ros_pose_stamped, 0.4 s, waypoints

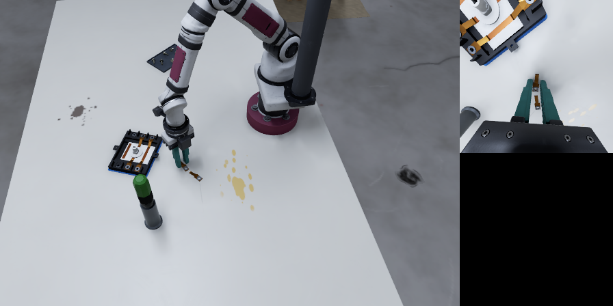R 310 159 778, 0 1 -100, -87 -49 -1, 16. Camera 275 837 1661, -10 -61 -78, -99 15 1
pose: {position: {x: 0.3104, y: 0.1587, z: 0.7780}, orientation: {x: -0.863, y: 0.505, z: 0.002, w: 0.005}}
gripper: {position: 0.0155}

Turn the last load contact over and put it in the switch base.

pose: {position: {x: 0.3150, y: 0.1517, z: 0.7734}, orientation: {x: -0.863, y: 0.505, z: 0.000, w: 0.001}}
